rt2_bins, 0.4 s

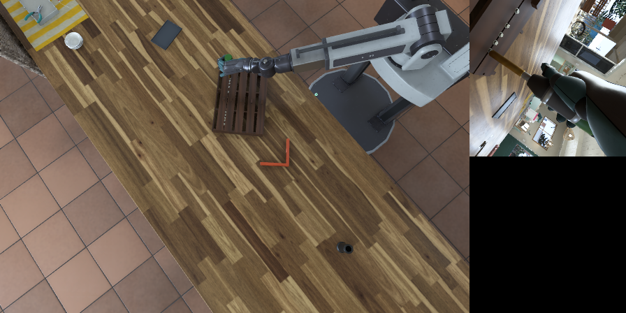R 624 -497 167, -6 -97 -25, 99 -3 -14, 0, tips 65 96 78, 21 46 89, 5 36 83, -11 36 79, -28 42 75. Base. Camera 1005 122 1434, -11 -17 -98, -79 61 -2

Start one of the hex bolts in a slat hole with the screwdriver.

0 128 128 126 128 128 128 255 128 128 128 128 128 128 128 128 128 128 128 128 128 128 128 128 128 128
